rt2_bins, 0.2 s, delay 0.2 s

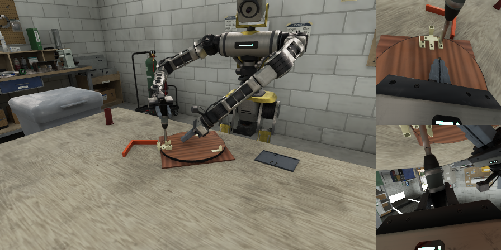R 541 -215 166, 67 69 -27, -72 69 -2, 30. L 493 -155 44, 35 -70 -62, -90 -44 -1, 2. Base. Camera 1280 328 481, -80 -47 -37, -49 87 -4

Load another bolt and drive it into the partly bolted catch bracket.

0 128 128 128 128 128 128 152 128 128 128 128 128 128 255 128 128 128
